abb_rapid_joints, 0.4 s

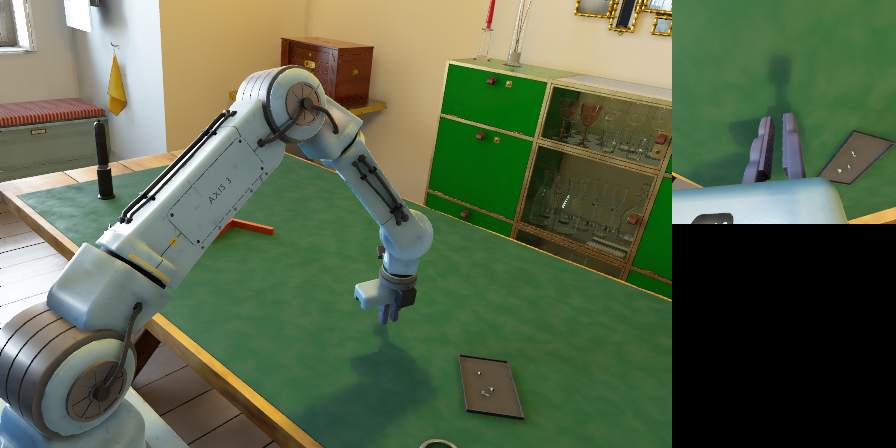R joints -9 50 -21 95 28 43 65, 636 -29 65, 13 10 -99, 92 -38 8, 11. Torso joints 491. Base. Camera -92 -496 640, 69 59 -42, 68 -73 8
MoveAbsJ [-8.8,49.6,-21.3,94.7,27.9,43.0,64.8], vmax, fine, tool0;
g_MoveTo 11.1;
Set_torso [491.4];
Set_base [0.0,0.0,0.0];

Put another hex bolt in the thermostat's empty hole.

MoveAbsJ [7.2,55.0,-14.6,80.3,18.8,58.7,45.3], vmax, fine, tool0;
